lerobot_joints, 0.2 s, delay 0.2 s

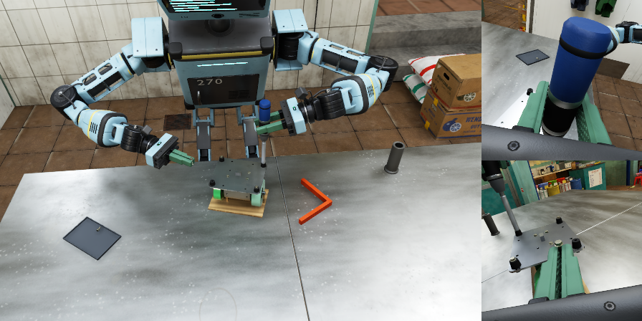R joints 79 64 -66 123 -56 4 -58, 508 -122 158, 50 86 -9, 86 -50 1, 3. L joints 113 56 -76 108 -35 43 -62, 505 92 272, 3 -97 -25, -100 -3 -1, 31. Torso joints 338. Base. Camera 1383 -7 948, -74 3 -67, 7 100 -3
{"right_j1.pos": 79.1, "right_j2.pos": 63.9, "right_j3.pos": -65.6, "right_j4.pos": 123.4, "right_j5.pos": -55.9, "right_j6.pos": 4.5, "right_j7.pos": -58.1, "right_grip.pos": 2, "left_j1.pos": 112.6, "left_j2.pos": 56.3, "left_j3.pos": -75.8, "left_j4.pos": 108.5, "left_j5.pos": -34.8, "left_j6.pos": 42.9, "left_j7.pos": -61.6, "left_grip.pos": 28, "t1.pos": 337.6, "forward.pos": 0.0, "left.pos": 0.0, "turn_left.pos": 0.0}

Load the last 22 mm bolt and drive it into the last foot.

{"right_j1.pos": 79.1, "right_j2.pos": 63.9, "right_j3.pos": -65.6, "right_j4.pos": 123.3, "right_j5.pos": -55.9, "right_j6.pos": 4.5, "right_j7.pos": -58.1, "right_grip.pos": 0, "left_j1.pos": 113.2, "left_j2.pos": 56.3, "left_j3.pos": -75.9, "left_j4.pos": 108.4, "left_j5.pos": -34.9, "left_j6.pos": 43.2, "left_j7.pos": -60.7, "left_grip.pos": 0, "t1.pos": 337.4, "forward.pos": 0.0, "left.pos": 0.0, "turn_left.pos": 0.0}
